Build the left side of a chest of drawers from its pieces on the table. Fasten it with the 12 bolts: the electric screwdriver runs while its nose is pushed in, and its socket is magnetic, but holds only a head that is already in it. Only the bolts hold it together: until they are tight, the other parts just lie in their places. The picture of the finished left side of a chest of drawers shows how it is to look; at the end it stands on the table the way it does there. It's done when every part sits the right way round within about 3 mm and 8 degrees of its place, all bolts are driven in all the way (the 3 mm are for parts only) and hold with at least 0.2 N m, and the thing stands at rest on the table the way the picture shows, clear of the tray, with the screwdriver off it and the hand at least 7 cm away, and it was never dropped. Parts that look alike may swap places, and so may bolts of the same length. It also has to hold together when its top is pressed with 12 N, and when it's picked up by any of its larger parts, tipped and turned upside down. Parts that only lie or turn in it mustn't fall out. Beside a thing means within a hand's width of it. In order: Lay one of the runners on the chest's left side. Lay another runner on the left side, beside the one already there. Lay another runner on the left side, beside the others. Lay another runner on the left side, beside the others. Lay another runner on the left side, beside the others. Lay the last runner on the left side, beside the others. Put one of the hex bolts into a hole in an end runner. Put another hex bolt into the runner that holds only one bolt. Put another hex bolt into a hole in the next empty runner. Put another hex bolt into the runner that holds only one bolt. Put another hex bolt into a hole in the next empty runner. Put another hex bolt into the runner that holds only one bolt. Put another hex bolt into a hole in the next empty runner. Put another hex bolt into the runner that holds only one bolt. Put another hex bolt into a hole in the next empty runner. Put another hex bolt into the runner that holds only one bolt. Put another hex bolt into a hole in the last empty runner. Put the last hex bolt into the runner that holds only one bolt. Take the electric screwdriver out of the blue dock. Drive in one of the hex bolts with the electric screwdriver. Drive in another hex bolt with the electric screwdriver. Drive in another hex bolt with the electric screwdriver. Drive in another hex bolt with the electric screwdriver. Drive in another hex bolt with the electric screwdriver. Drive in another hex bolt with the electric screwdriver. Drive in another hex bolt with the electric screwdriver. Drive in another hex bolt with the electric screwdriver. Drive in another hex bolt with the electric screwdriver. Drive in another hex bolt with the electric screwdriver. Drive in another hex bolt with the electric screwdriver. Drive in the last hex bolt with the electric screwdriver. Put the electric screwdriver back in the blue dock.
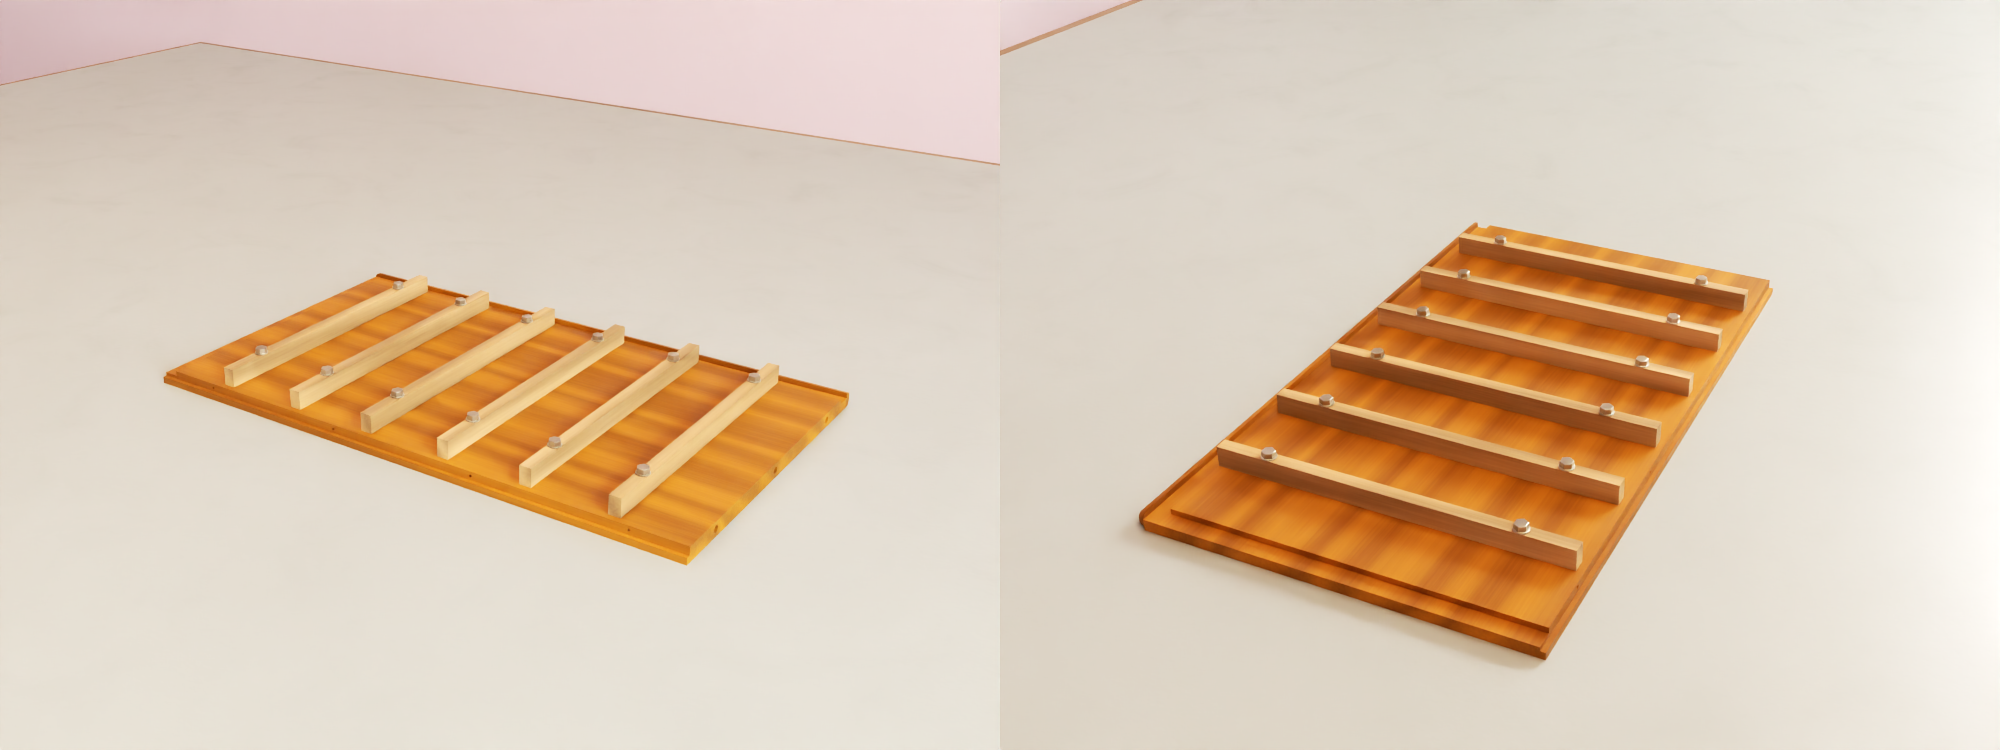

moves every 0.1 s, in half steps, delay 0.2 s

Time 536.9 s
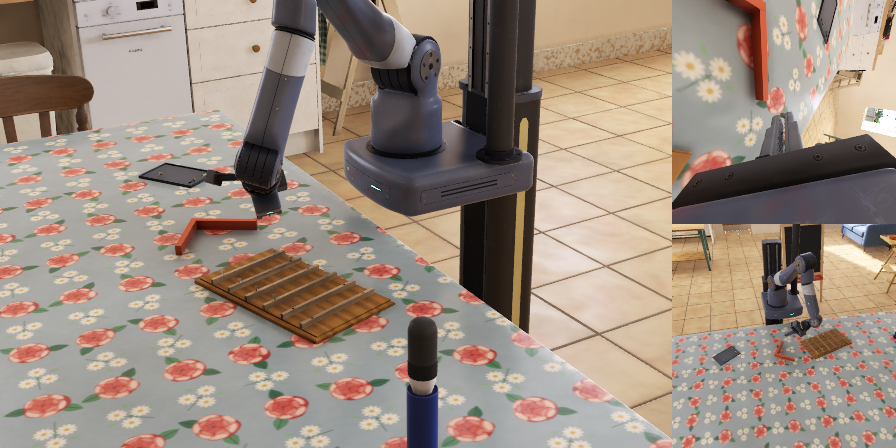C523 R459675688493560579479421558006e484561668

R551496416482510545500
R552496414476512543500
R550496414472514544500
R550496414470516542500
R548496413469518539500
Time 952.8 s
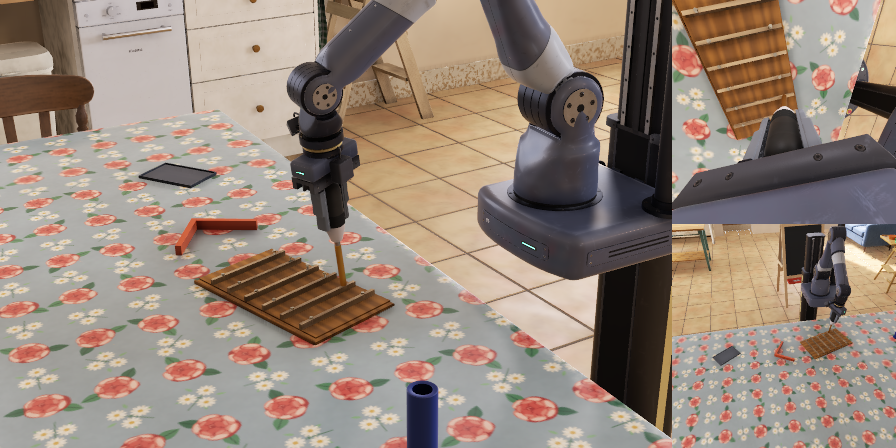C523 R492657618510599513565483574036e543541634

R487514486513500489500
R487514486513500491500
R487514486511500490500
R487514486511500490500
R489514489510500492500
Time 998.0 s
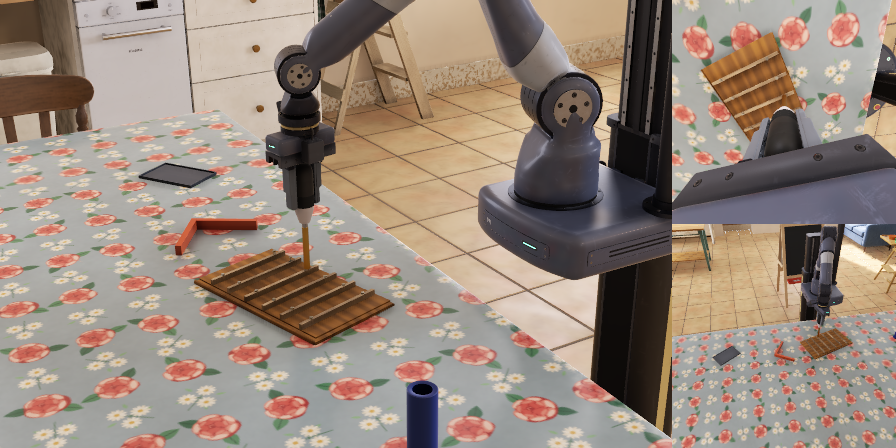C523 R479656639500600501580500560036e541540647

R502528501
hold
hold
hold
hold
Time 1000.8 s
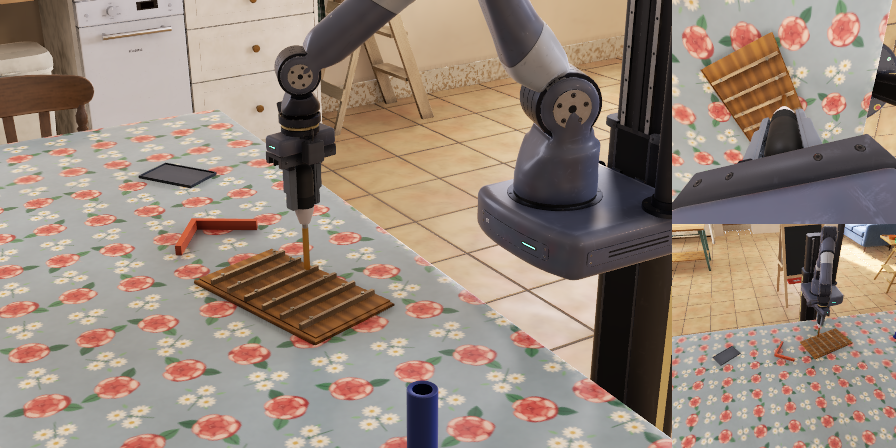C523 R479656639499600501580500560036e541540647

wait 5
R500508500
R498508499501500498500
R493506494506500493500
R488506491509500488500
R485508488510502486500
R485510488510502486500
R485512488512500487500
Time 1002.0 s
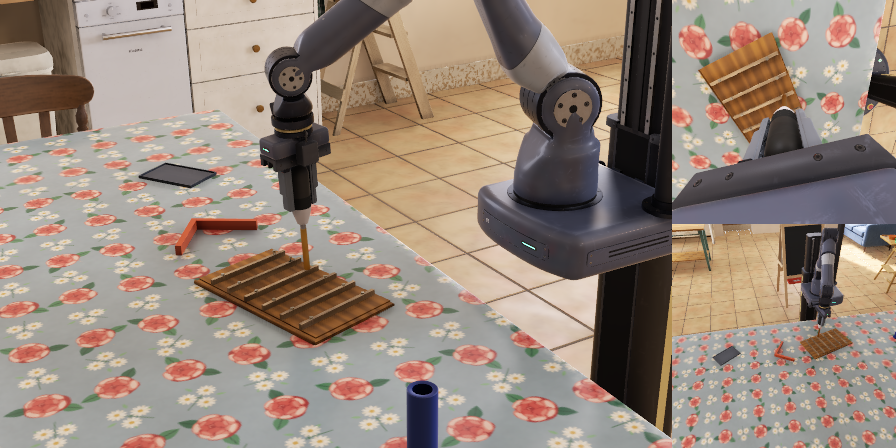C523 R478656637505600505580493560036e538542645

R485512488510500486500
R483512487510500486500
R485514488512500487500
R485514488509500488500
R485514488509500488500
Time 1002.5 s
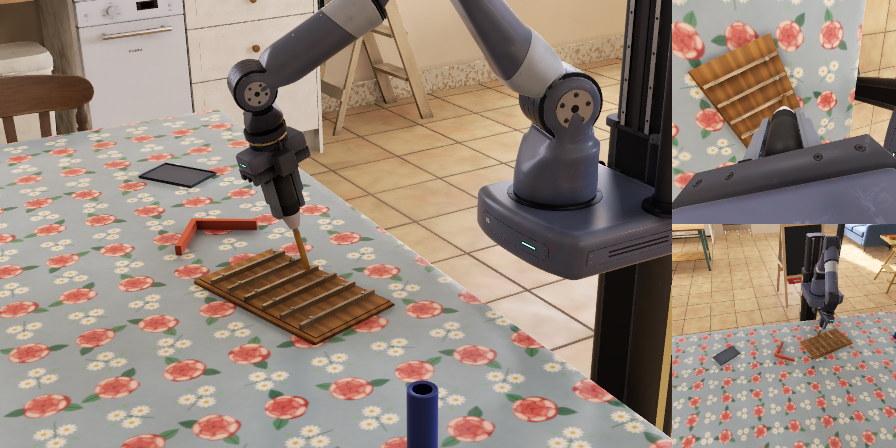C523 R473657634521596516577474557036e528551639

R485516488509498488500
R486516490509498490500
R489512493506500493500
R495506497
R496498499
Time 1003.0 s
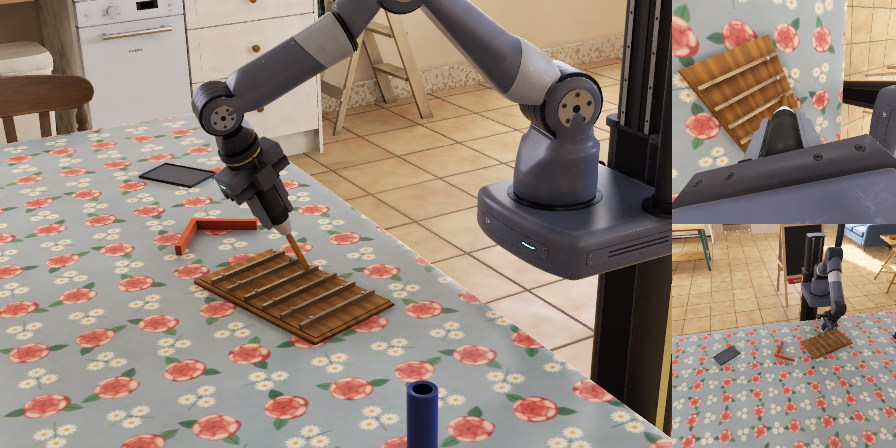C523 R469659631535590527572456554036e518563634

R496486499
R497480510493504511500
R502474523490510516500
R508474533488514522500
R509478537485514525500
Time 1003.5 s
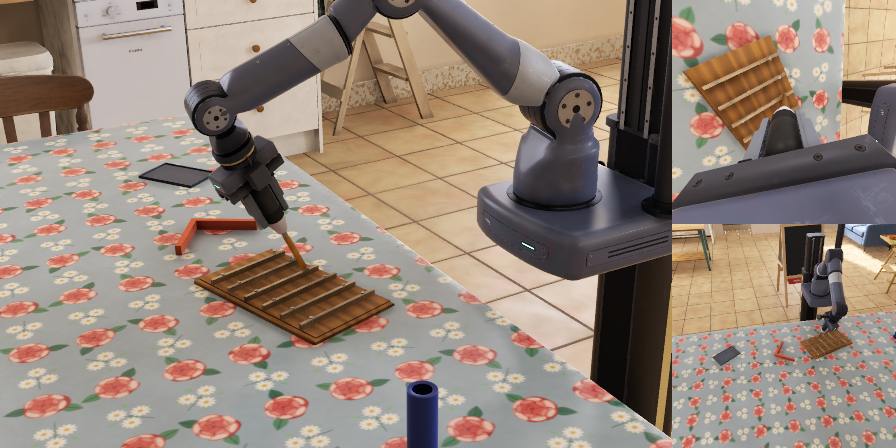C523 R467657631533590526573457553036e519562634

R510480540485514525500
R510482540485514525500
R511484538485516525500
R513488537485516525500
R511490530489512520500
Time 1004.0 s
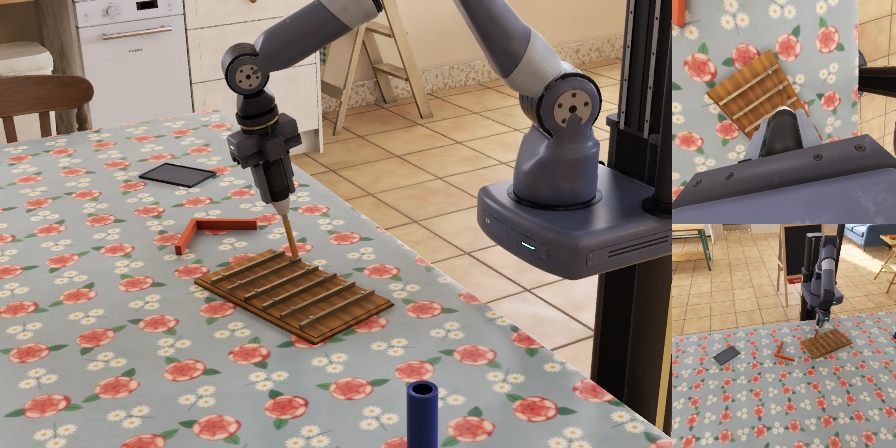C523 R469652640514598511587482547036e531547645

R507494520493506513500
R504498509497504505500
R503500505499502502500
hold
hold
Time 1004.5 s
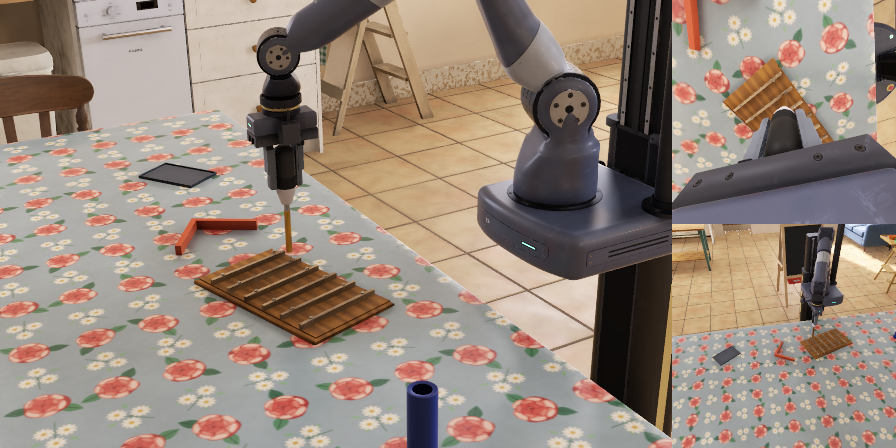C523 R472651647499600501592500539036e539541650

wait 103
R502498501
R504500501
R503502503
R503504503
R504504501
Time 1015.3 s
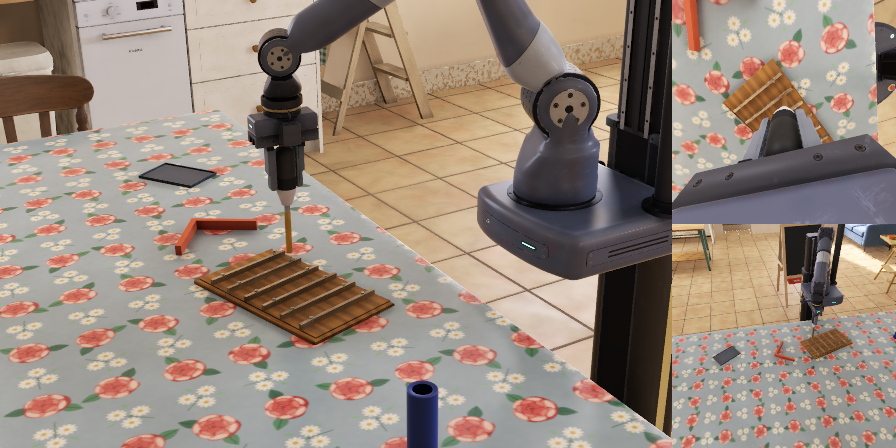C523 R472651647499600501592501539036e539541650

R504502501
R502500501
R502500501
R500500500
hold
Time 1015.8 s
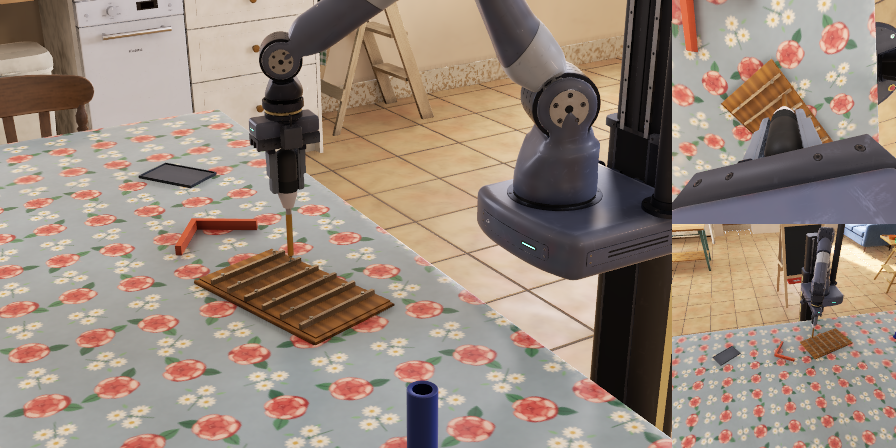C523 R472653647499600501592500539036e539541651

R502500501
R502500501
R500500500
hold
R501498498
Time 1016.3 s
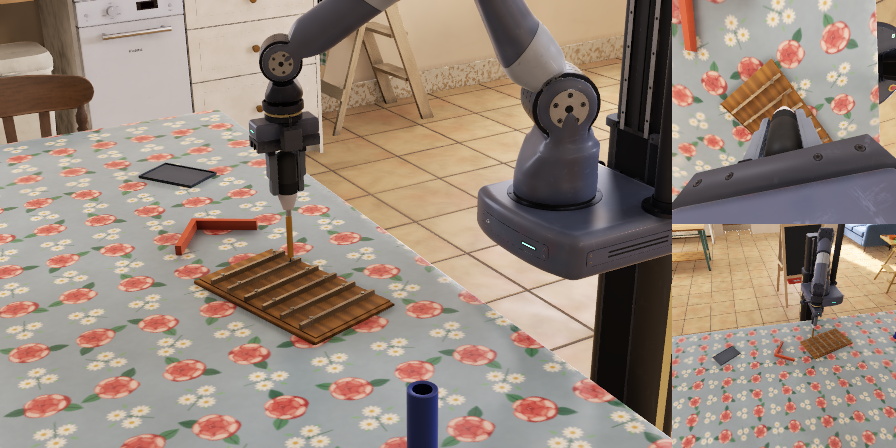C523 R472653647499600501592501539036e538541650

R499498498
hold
R500496500
R502494501
hold
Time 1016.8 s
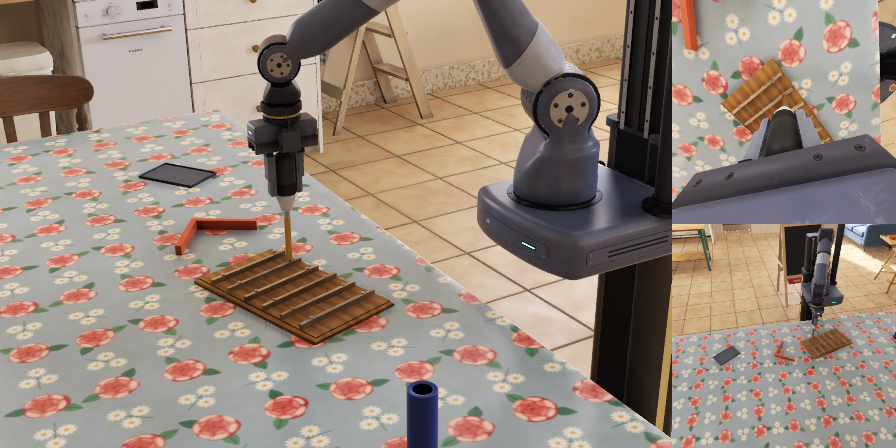C523 R472654647499600501592500539036e538542650

R501498502
R501502502
hold
hold
hold
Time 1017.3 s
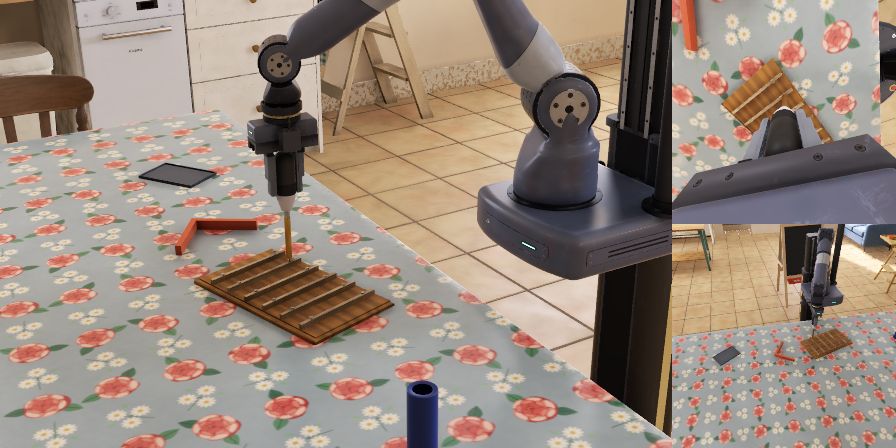C523 R472654647499600501592501539036e538542650

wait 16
R502498501
R502494501
hold
R502496501
R502500501
R502500501
R502500501
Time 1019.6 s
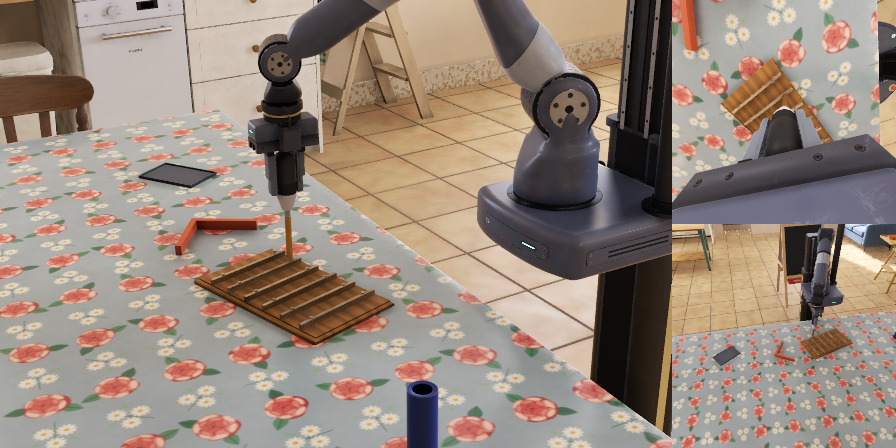C523 R472653647499600501592500539036e538542650

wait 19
R502500501
R502504501
R502508501
R502508501
R502508501
hold
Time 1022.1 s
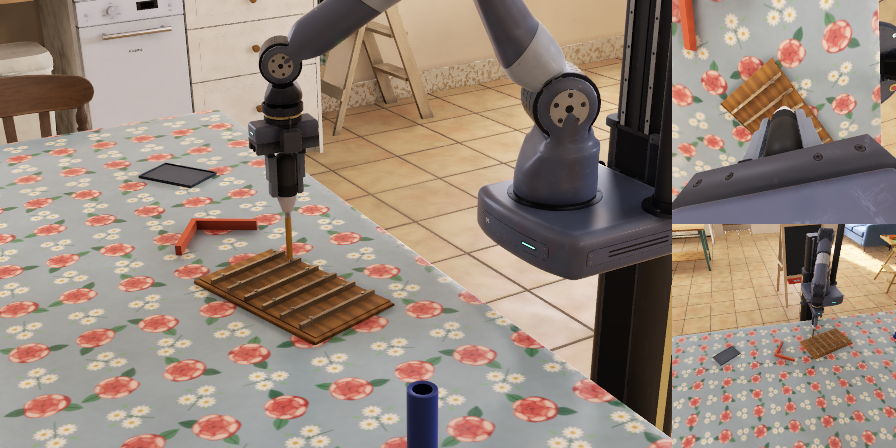C523 R472654647499600501592501539036e538542650

R502508501
hold
R500508500
R502508501
R502510501
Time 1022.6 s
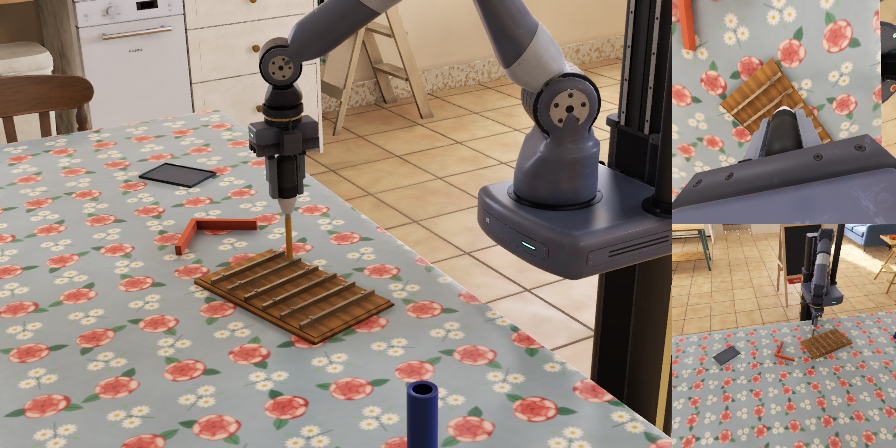C523 R472655647499600501592501539036e537542650

hold
hold
hold
hold
hold
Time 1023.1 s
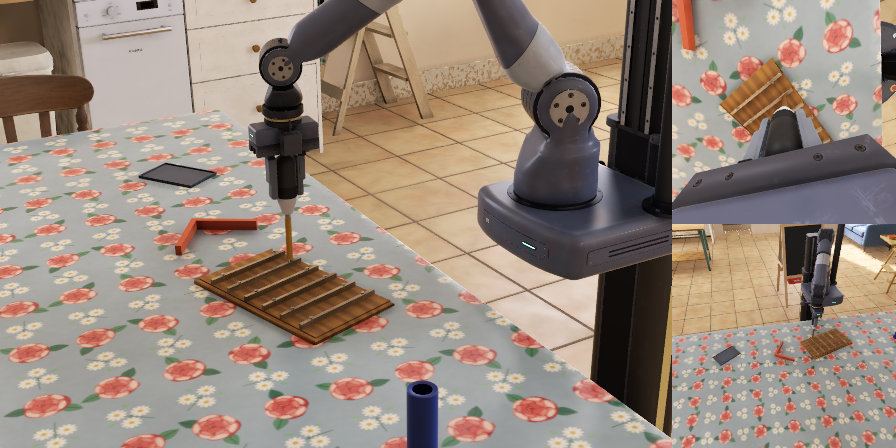C523 R472655647499600501592501539036e537542650

hold
hold
hold
hold
hold
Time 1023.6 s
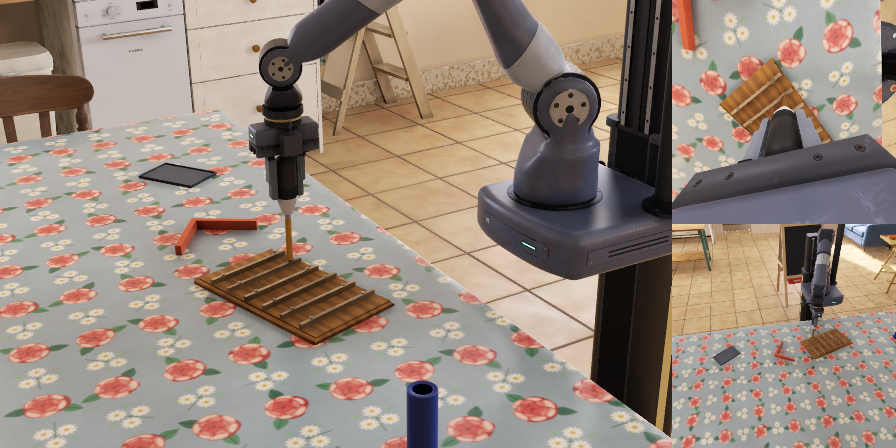C523 R472655647499600501592501539036e537542650

R502512501
R502516501
R502522501
R502524501
R502526501
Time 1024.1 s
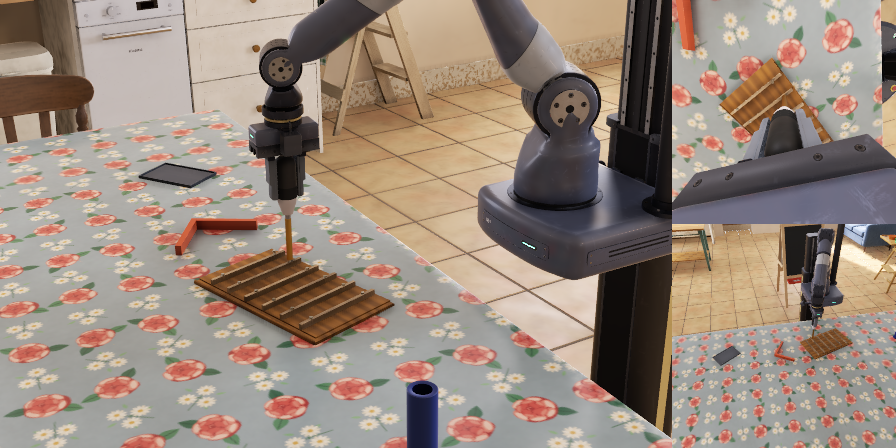C523 R472655647499600501592501539036e537542650

hold
hold
R502526501
R502528501
hold
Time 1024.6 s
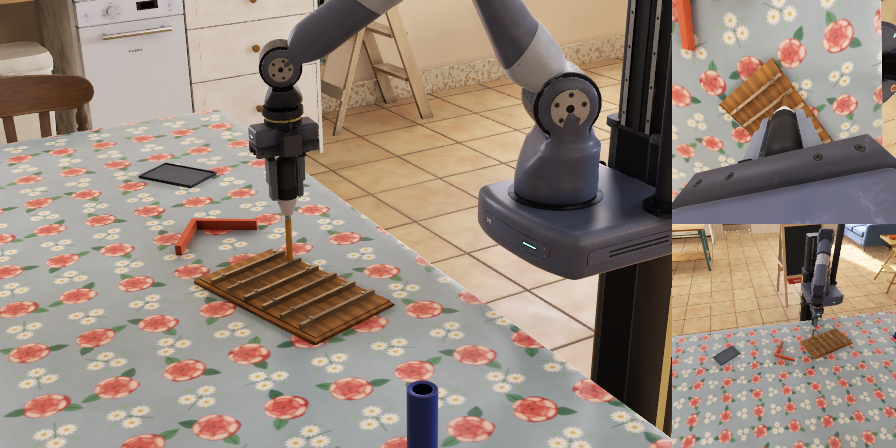C523 R472656647499600501592501539036e537543650

hold
R502526501
hold
R502526501
R502528501
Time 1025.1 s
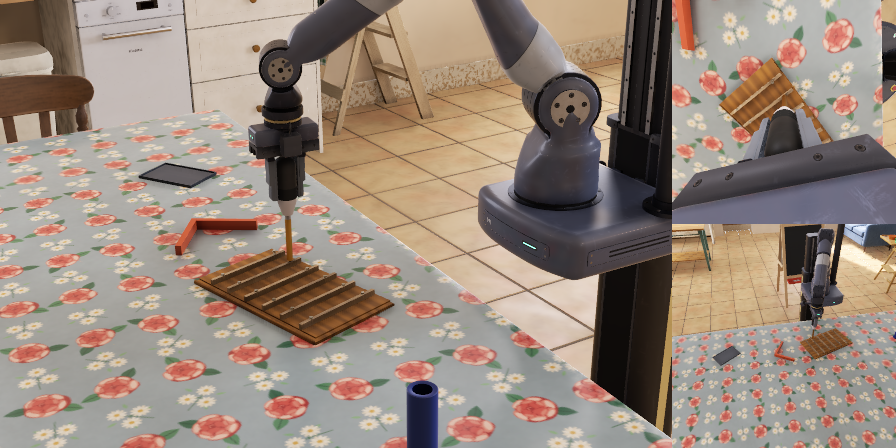C523 R472656647499600501592501539036e536543650

hold
hold
hold
hold
hold
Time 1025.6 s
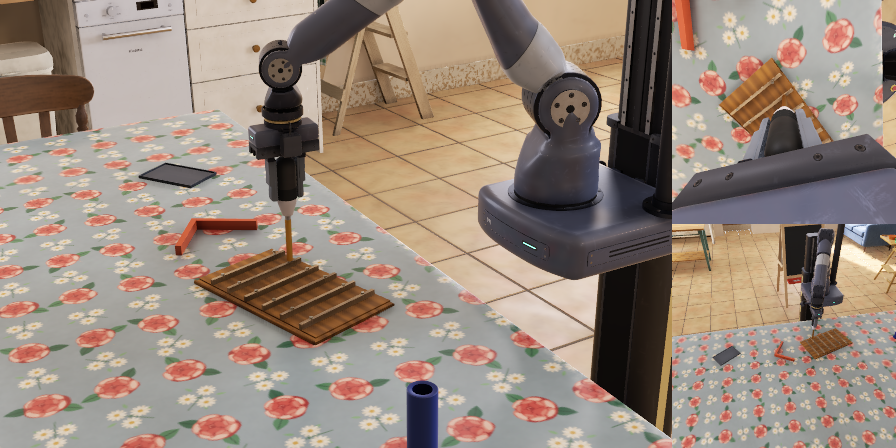C523 R472656647499600501592501539036e536543650

hold
R502528501
hold
hold
hold
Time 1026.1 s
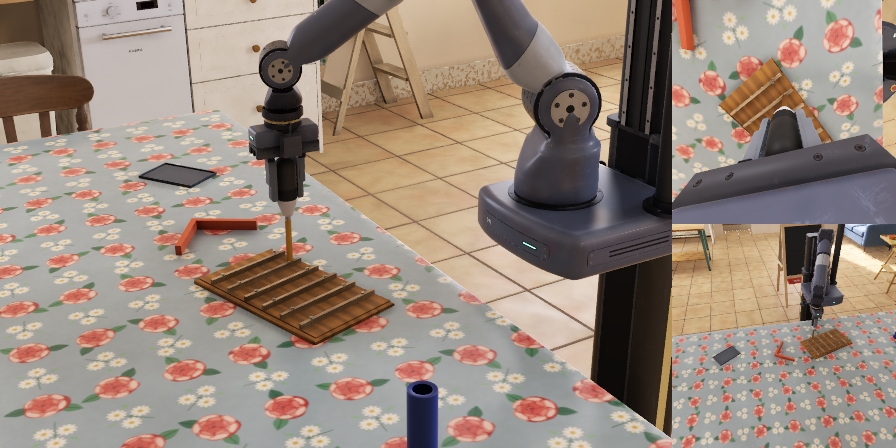C523 R472656647499600501592501539036e536543650

R502528501
hold
hold
R502528501
hold
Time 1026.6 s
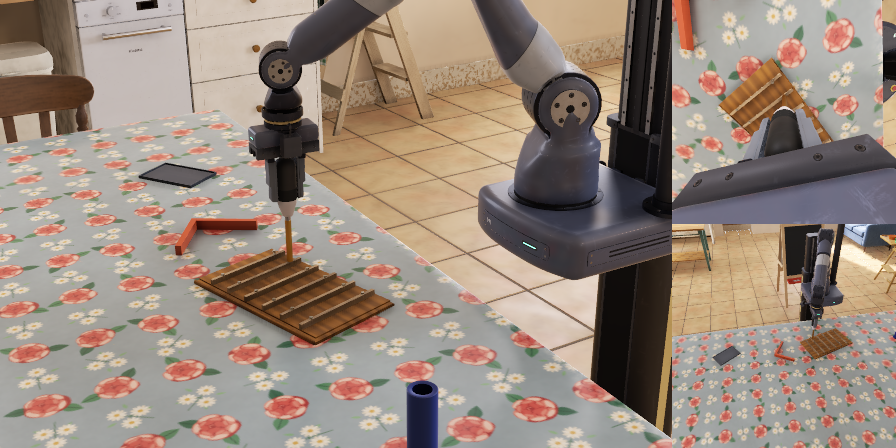C523 R472656647499600501592501539036e536543650

R502528501
hold
R502528501
hold
R502528501
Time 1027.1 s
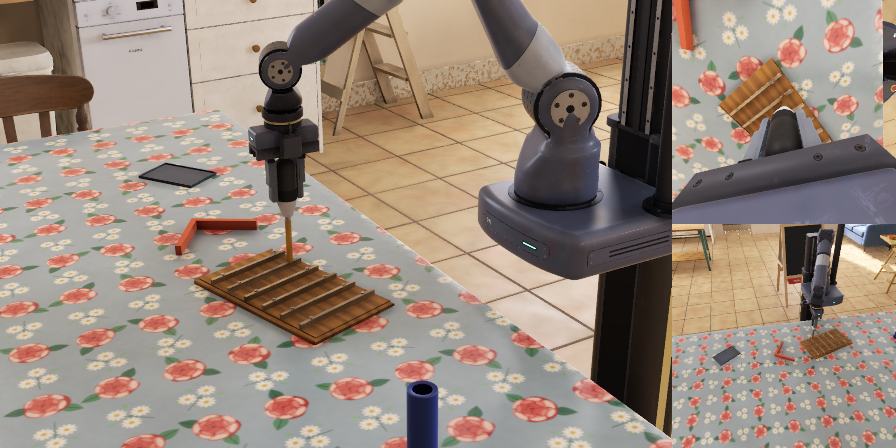C523 R472656647499600501592500539036e536543650

hold
hold
R502530501
hold
R502528501
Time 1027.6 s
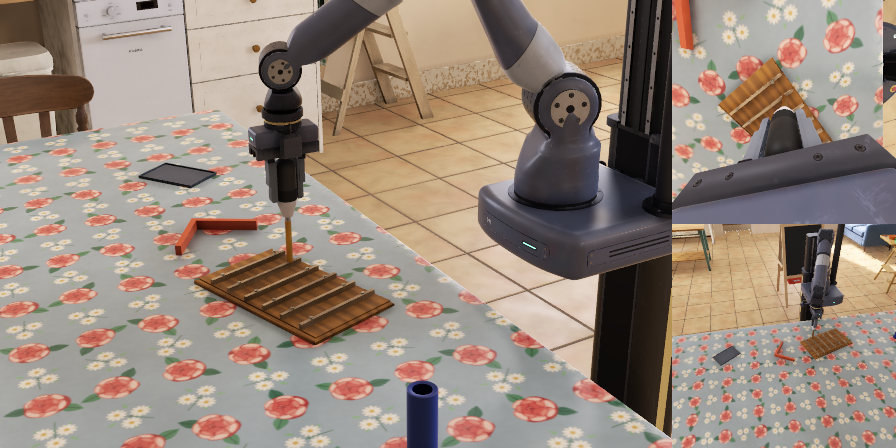C523 R472656647499600501592500539036e536543650

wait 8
R502524501
R502516501
R502510501
hold
hold
hold
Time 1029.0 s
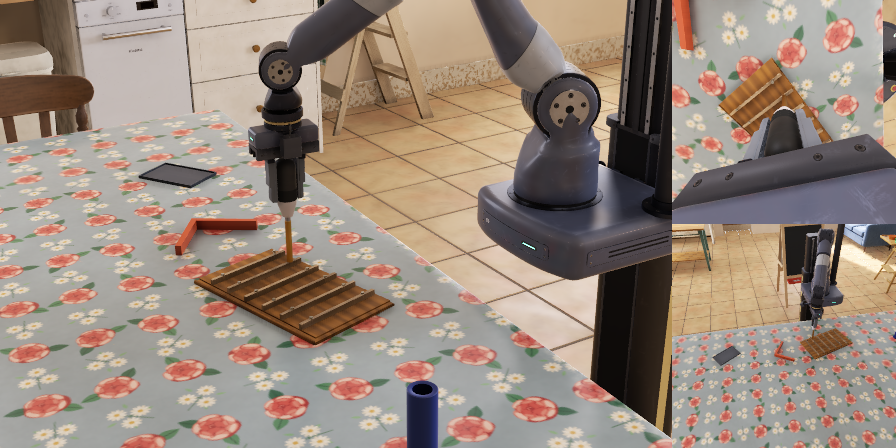C523 R472656647499600501592500539036e536543650

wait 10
R502508501
R500508500501500498500
R497506497502500494500
R491506496505500489500
R486506492506500485500
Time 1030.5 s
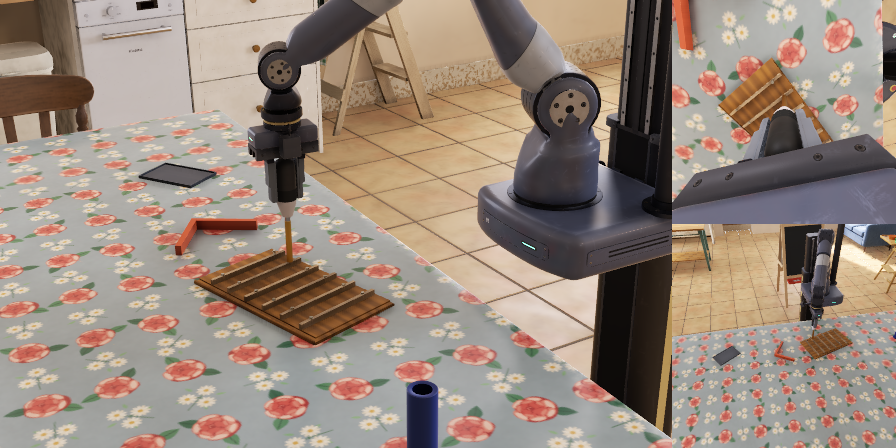C523 R471656647501600502592499539036e535544650

R484508492507500483500
R484510492507500483500
R484510492507500483500
R484510492507500483500
R484512492506500485500
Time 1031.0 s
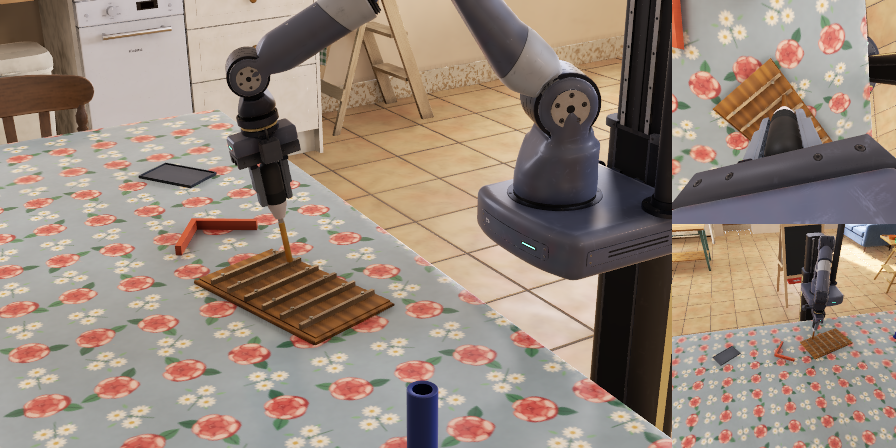C523 R467656645516598508591483538036e528550647

R484512492506500485500
R482512491506500485500
R484514492506500485500
R483516493506500485500
R485514494506500487500
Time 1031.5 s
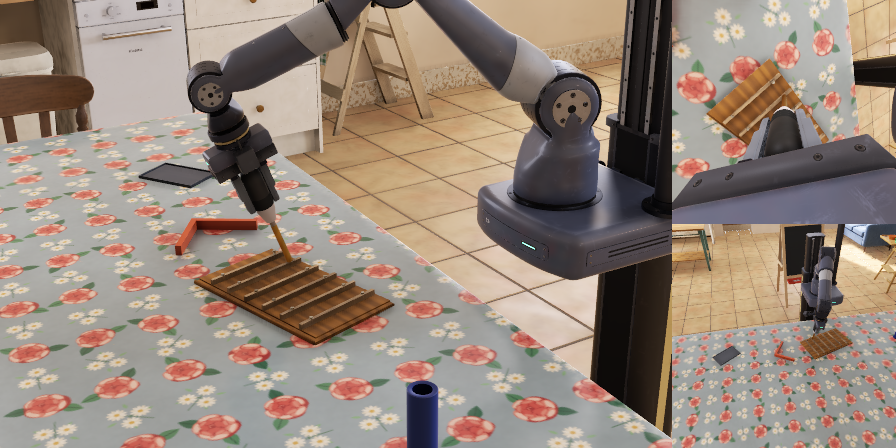C523 R462658643532593515586464536036e518561644

R491512496502500492500
R495506497501500498500
R497494497
R498486499497498503500
R501482502494490507500
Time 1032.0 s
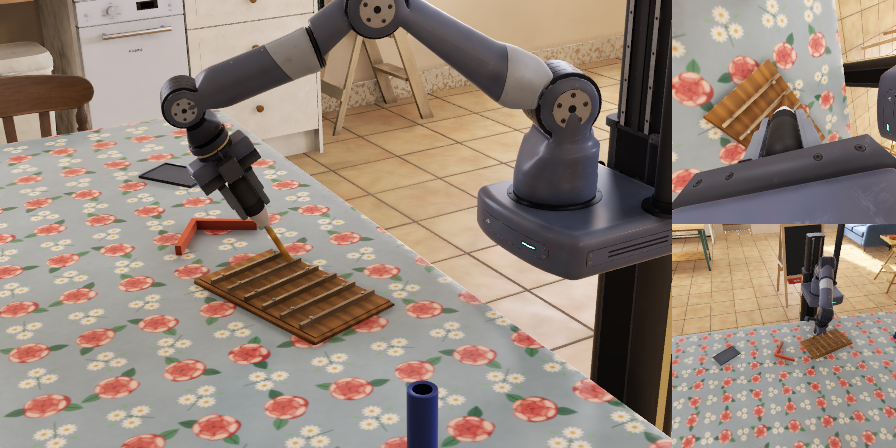C523 R459659641542589519582454534036e510573642

R504476507492484508500
R506480510489478511500
R509484513488474513500
R510486515488472513500
R510486517487472511500
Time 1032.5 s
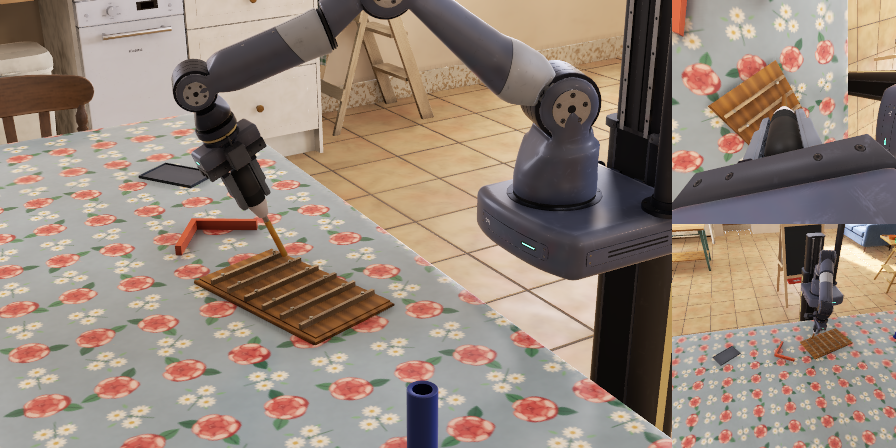C523 R459655643532593517579463548036e515565643

R509486519487474511500
R509488519488474513500
R509488519488472513500
R509488521488472513500
R508488523486472513500
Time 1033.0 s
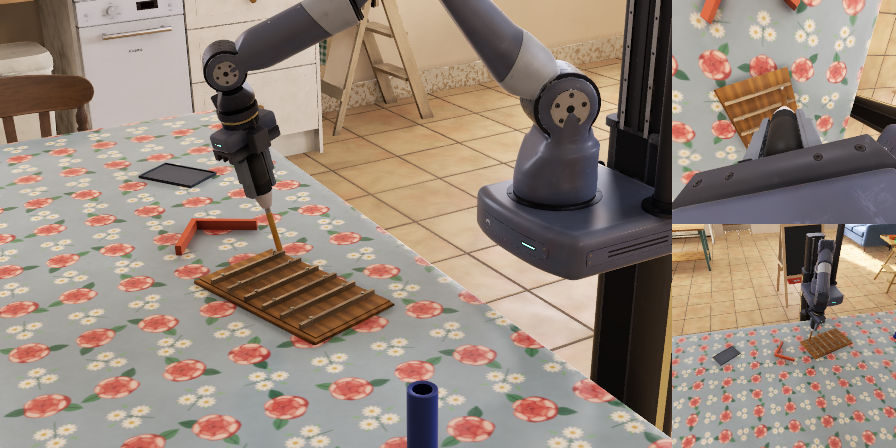C523 R462652648516598513567479571036e524554647

R509490521487474511500
R508492523489474511500
R507494520489476511500
R504496516492484508500
R502498509497490505500
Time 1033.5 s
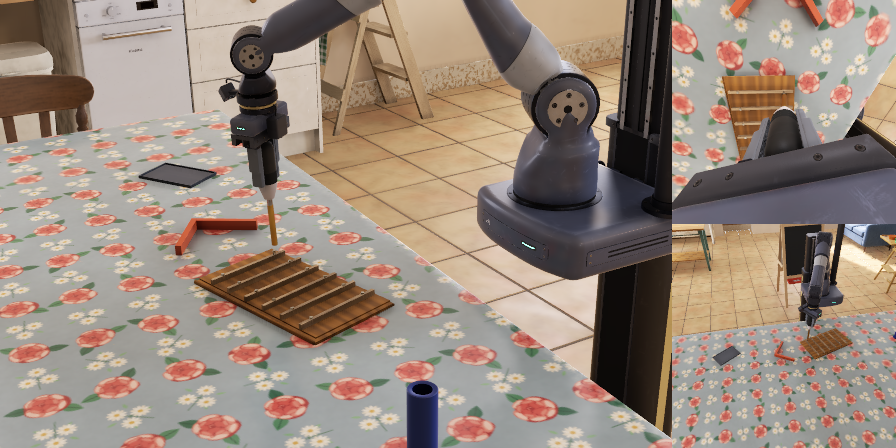C523 R463650653502600504548496588036e532546652

hold
hold
R502498501
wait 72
R502500499
R503504497
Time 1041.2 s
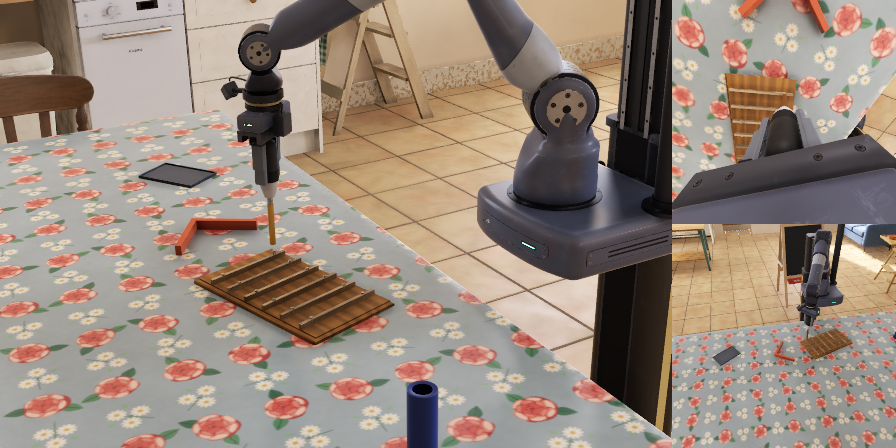C523 R464651655499600501542499591036e534544654

R503504497
R503504497
R502504499
hold
R502500501
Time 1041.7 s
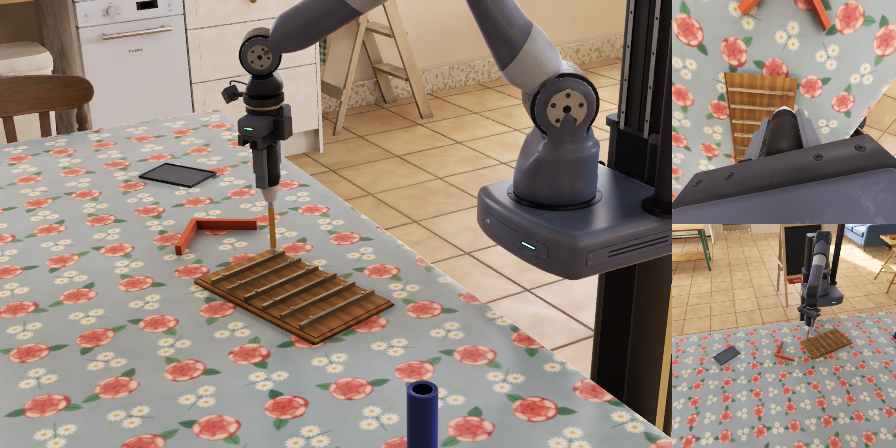C523 R464652654499600501542499591036e534545653

R504500501
R502500501
R502500501
hold
R502500501
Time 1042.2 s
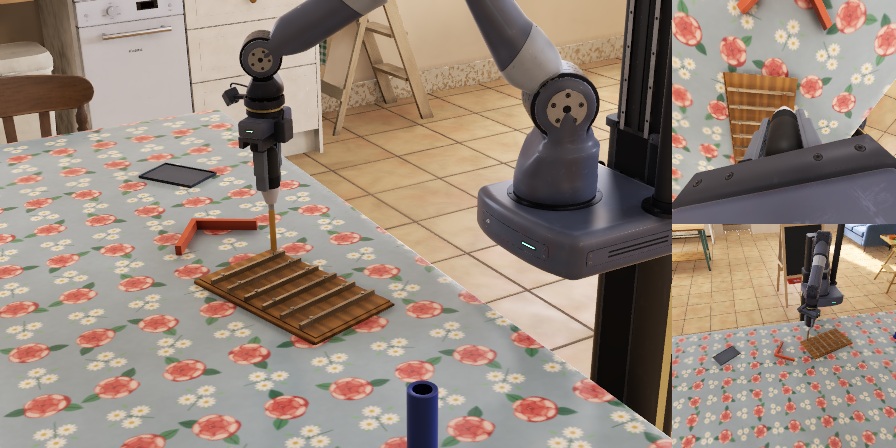C523 R464653654499600501542499591036e533545653

hold
R499498502
R499498504498500499500
R499500504
R499498502
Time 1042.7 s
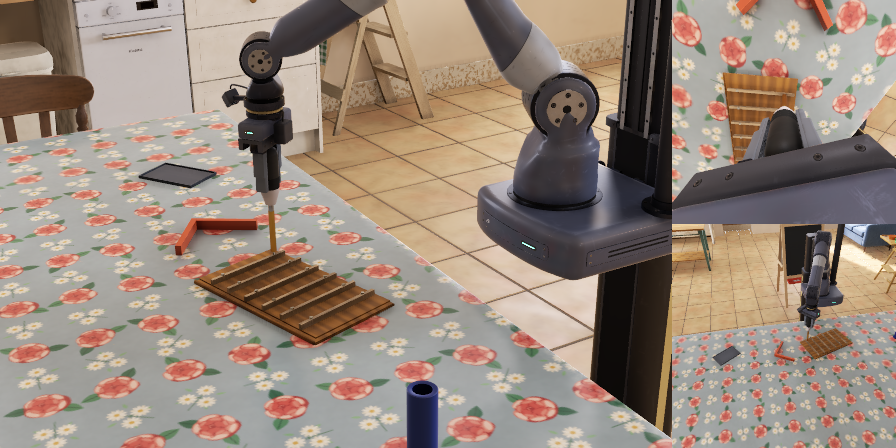C523 R464654654499600501542499591036e533545653

hold
R502498501
hold
hold
hold
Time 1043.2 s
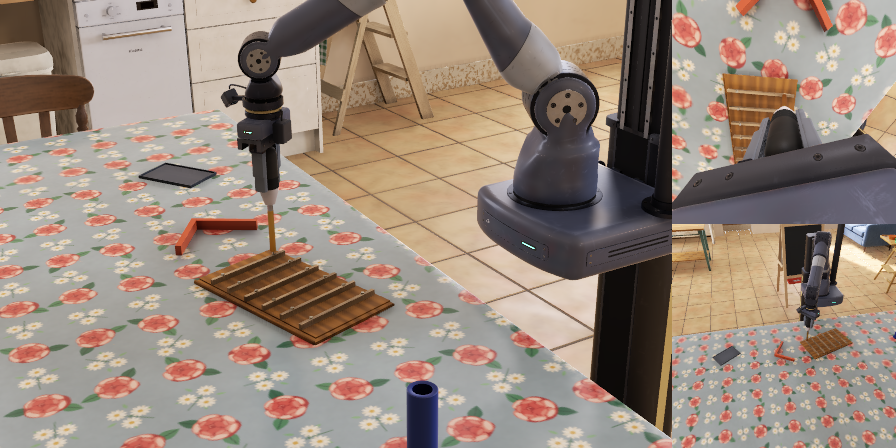C523 R464654655499600501542500591036e532546654

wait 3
R502502501
R502506501
R500510500
hold
R502506501
R502508501
R502510501
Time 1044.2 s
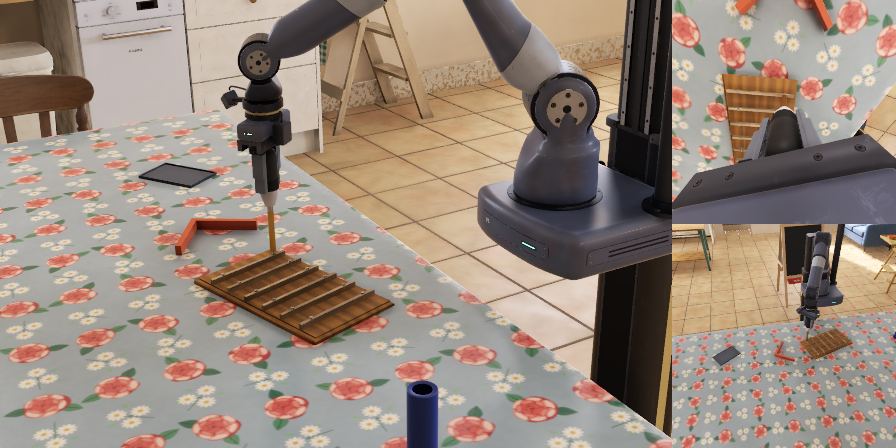C523 R463654655500600501542500591036e532546654

hold
hold
R502510501
hold
hold
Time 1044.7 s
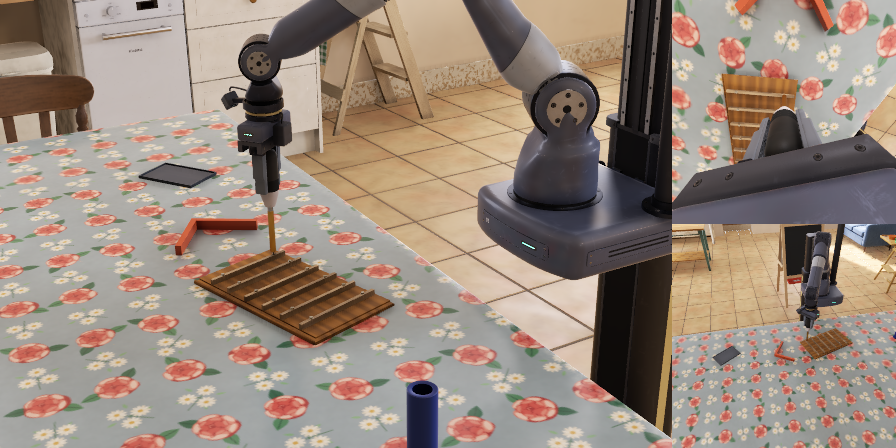C523 R464655655499600501542500591036e532546654

R500510500
hold
hold
R502510499
hold
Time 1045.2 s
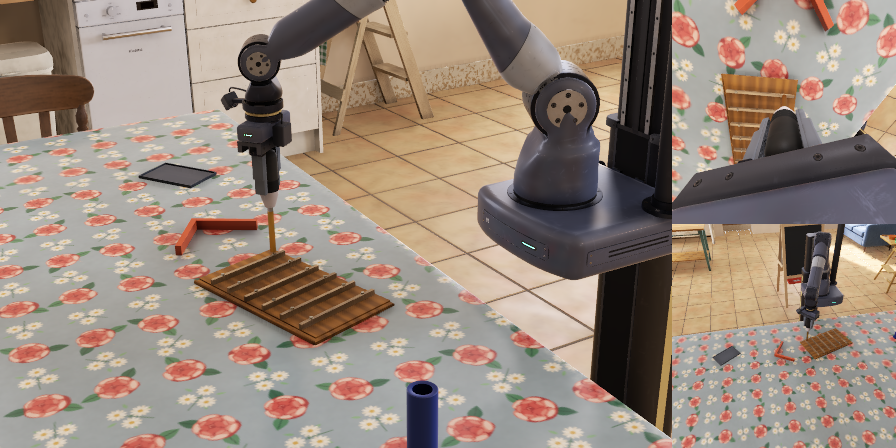C523 R463655655500600500542500591036e532546654

hold
hold
hold
R502512501
R502516501
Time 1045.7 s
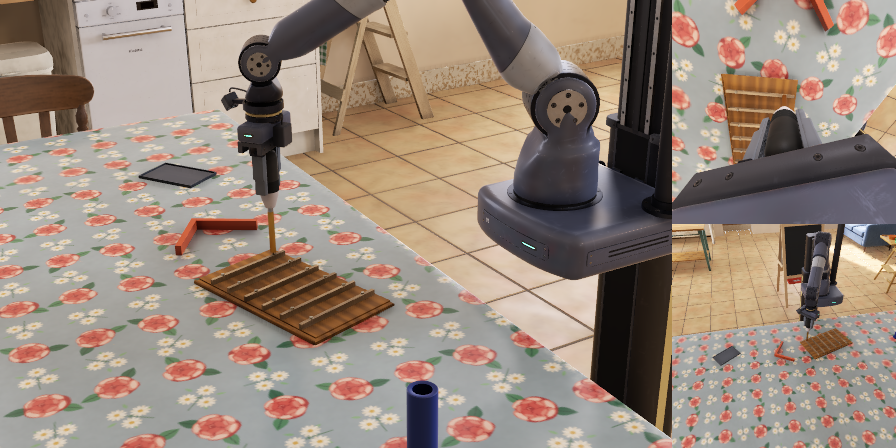C523 R464655655499600501542500591036e532546654

R502522501
R500526500
R500528500
hold
R502528501
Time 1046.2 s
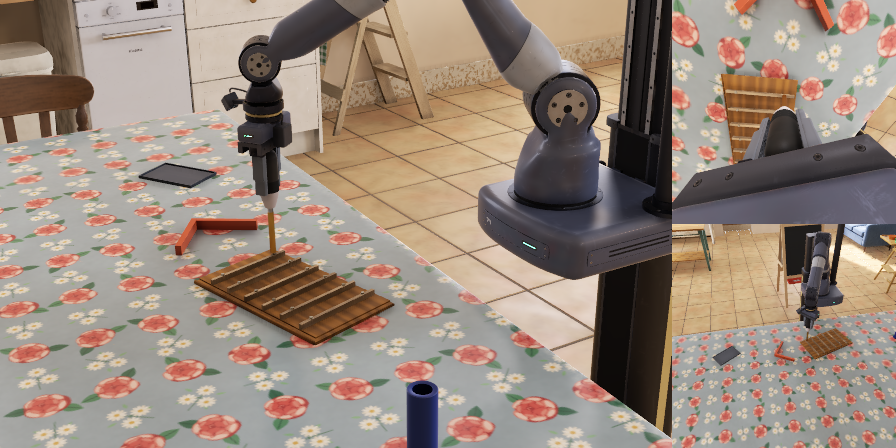C523 R463655655499600501542500591036e531547654

hold
R502530501
hold
hold
hold
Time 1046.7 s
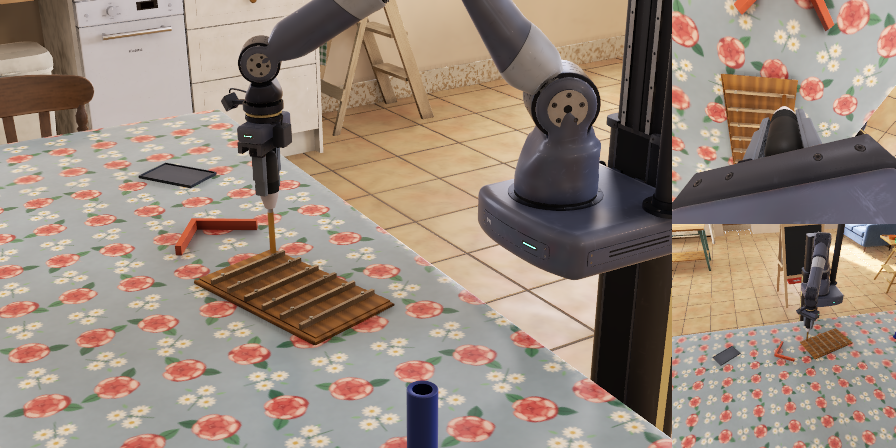C523 R463656655499600500542500591036e531547654

hold
hold
hold
hold
R502530499
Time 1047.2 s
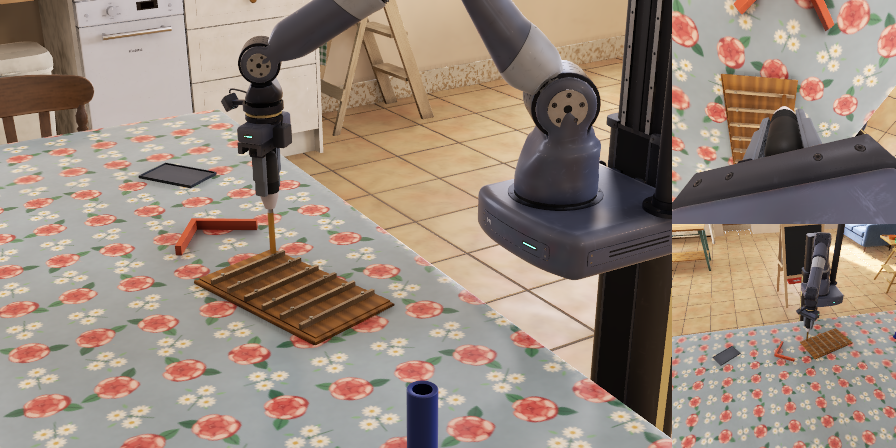C523 R463656655499600500542500591036e531547654

hold
hold
hold
R502530501
hold
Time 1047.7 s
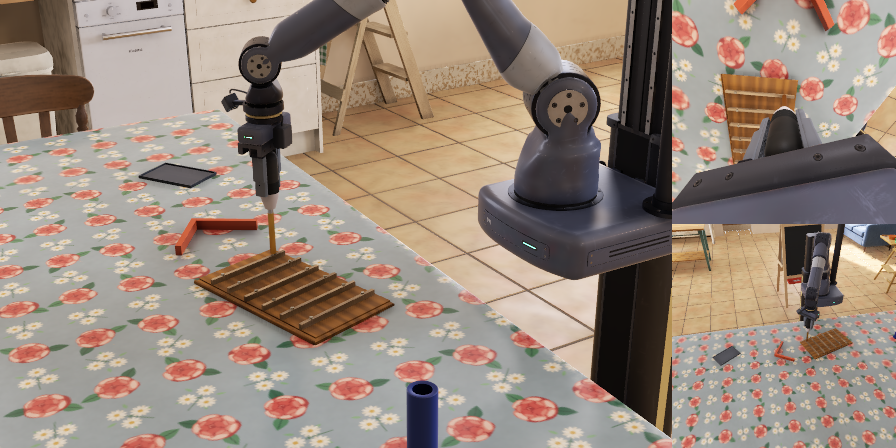C523 R464656655499600501542500591036e531547654

hold
hold
R500530500
hold
R502530501
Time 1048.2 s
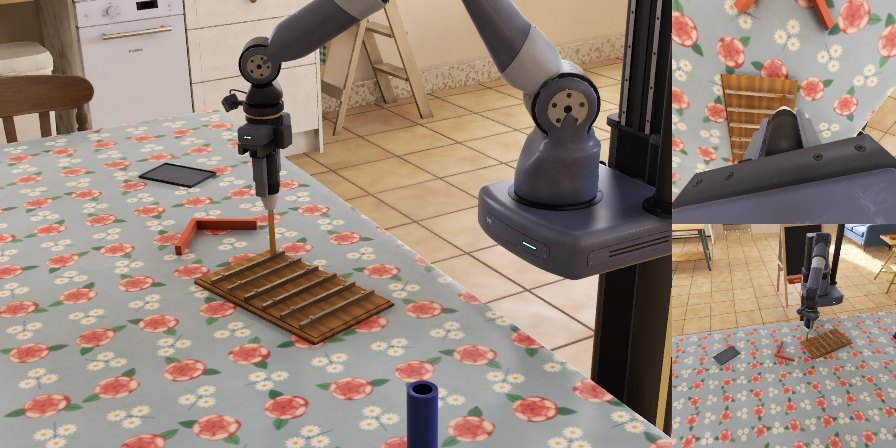C523 R464656655499600501542500591036e531547654

hold
hold
hold
hold
R502530499
